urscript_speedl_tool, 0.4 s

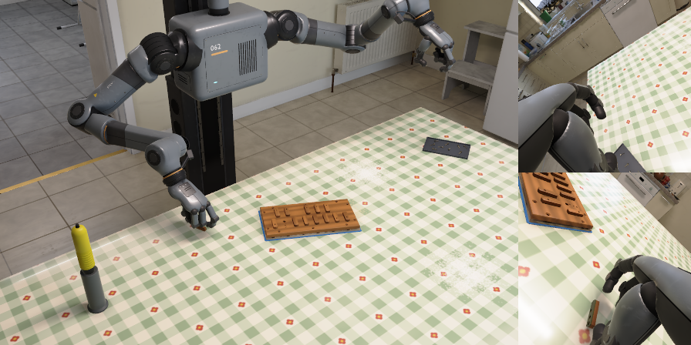R -182 927 1163, 0 100 0, 74 0 -67, 27, tips 17 16 108, 27 76 109, 6 44 74, -13 41 67. L 519 636 1537, 0 100 -1, -77 0 63, 29, tips 17 -15 108, 27 -78 109, 6 -44 75, -13 -40 67. Base. Camera 950, -1 55 84, 100 2 0

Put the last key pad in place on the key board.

speedl(in_tool([-0.027, 0.002, 0.030, 0.00, 0.00, 0.12]), a=5) # right
rq_move(226) # right
set_thumb([-0.001, 0.022, 0.000]) # right
set_index([-0.003, -0.017, 0.000]) # right
set_middle([0.000, 0.000, 0.000]) # right
set_ring([0.000, 0.000, 0.000]) # right
speedl(in_tool([0.000, 0.000, 0.000, 0.00, 0.00, 0.00]), a=5) # left
rq_move(176) # left
set_thumb([0.000, 0.000, 0.000]) # left
set_index([0.000, 0.000, 0.000]) # left
set_middle([0.000, 0.000, 0.000]) # left
set_ring([0.000, 0.000, 0.000]) # left
set_base([0.000, 0.000, 0.000])
